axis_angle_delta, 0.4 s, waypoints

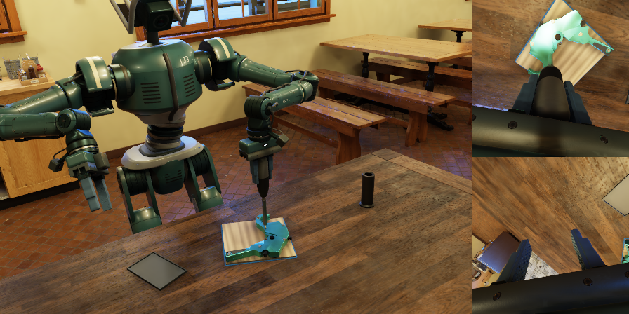R 477 -328 280, 57 1 -82, -72 47 -50, 58. L 451 125 203, 0 0 -100, 0 -100 0, 36. Base. Camera 1383 -444 740, -81 43 -39, 49 87 -7

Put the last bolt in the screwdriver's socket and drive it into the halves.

right position: 0.0 0.0 0.0; rotation: 0.63 0.47 0.62 0.9
left position: 0.0 -0.1 -1.0; rotation: -0.63 0.66 0.41 0.1; gripper: 0.0
base: 0.0 -0.1 0.0
